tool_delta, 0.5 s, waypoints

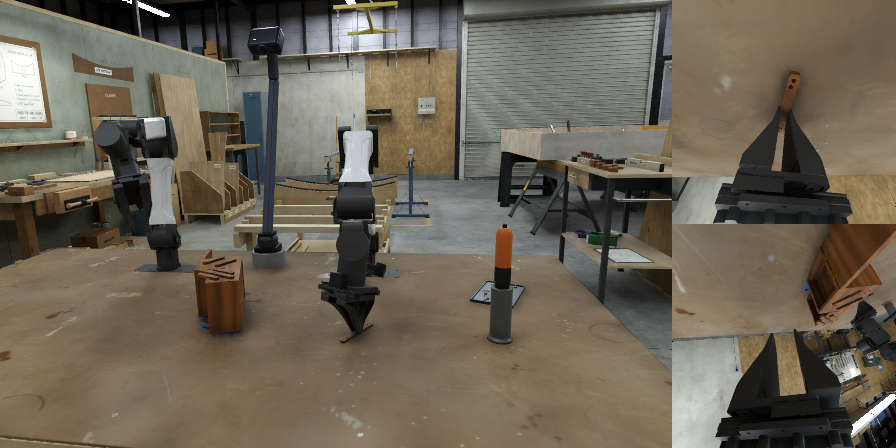R -460 225 1071, 36 76 -54, 89 -11 44, 25. L 30 406 884, -16 97 -20, 78 0 -63, 10. Camera 419, -1 21 98, 100 3 0

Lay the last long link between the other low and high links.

R431559511466510564500 L492500483499495501490
